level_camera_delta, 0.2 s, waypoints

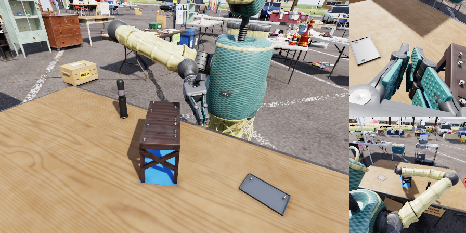R 114 351 565, 21 47 -86, -98 14 -17, 6. Base. Camera 564, 3 53 85, 100 -5 0

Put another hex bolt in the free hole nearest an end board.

R454482524480495505499 B500500500
